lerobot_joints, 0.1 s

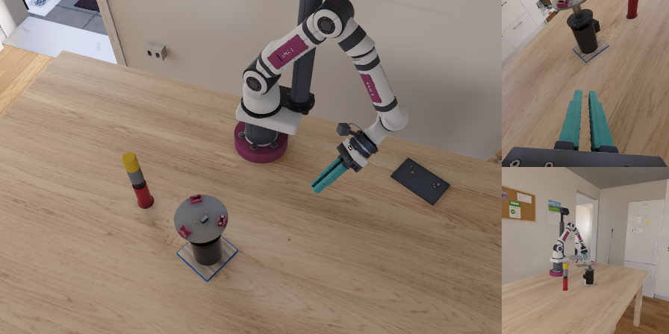R joints -78 29 116 -70 86 -31, 215 225 172, 57 -52 -64, -81 -48 -34, 10. Camera 844 283 1118, -54 -20 -82, -34 94 -1
{"j1.pos": -77.8, "j2.pos": 29.0, "j3.pos": 115.5, "j4.pos": -69.5, "j5.pos": 86.3, "j6.pos": -30.7, "grip.pos": 13}

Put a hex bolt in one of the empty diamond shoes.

{"j1.pos": -81.7, "j2.pos": 30.8, "j3.pos": 110.4, "j4.pos": -60.1, "j5.pos": 83.5, "j6.pos": -26.4, "grip.pos": 13}
